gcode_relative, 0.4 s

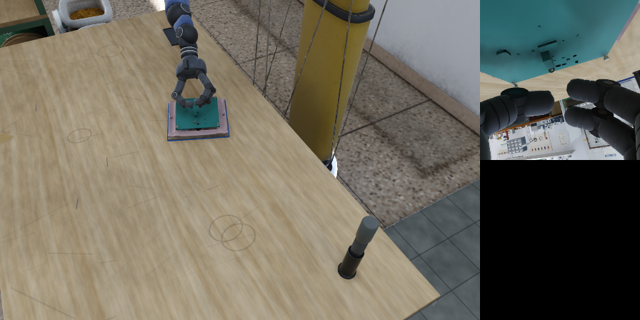R 549 131 844, 29 80 -53, -81 50 32, 10, tips 0 -17 159, 15 16 160, -15 16 160. Base. Camera 895 1080 1696, -32 -58 -75, -88 48 1

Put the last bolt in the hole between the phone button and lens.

G91 G1 X3.5 Y8.6 Z1.9 A-20.0 B6.4 C7.6 S10.6
